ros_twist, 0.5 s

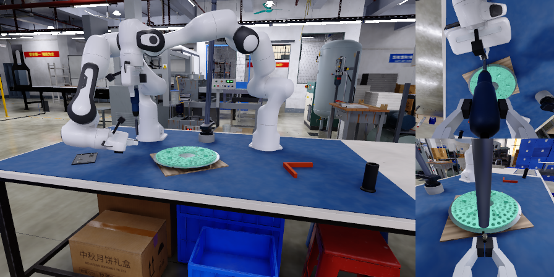R 493 -209 104, -46 87 -17, 88 47 0, 2. L 487 -202 315, 0 1 -100, -97 -25 -1, 36. Camera 1406 326 380, -95 -21 -24, -22 97 1

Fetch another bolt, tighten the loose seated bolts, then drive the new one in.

right_twist: {linear: {x: 0.000, y: 0.000, z: 0.000}, angular: {x: 0.00, y: 0.00, z: 0.00}}
right_gripper: {position: 0.000}
left_twist: {linear: {x: 0.000, y: 0.001, z: -0.025}, angular: {x: 0.00, y: 0.00, z: 0.00}}
left_gripper: {position: 0.027}
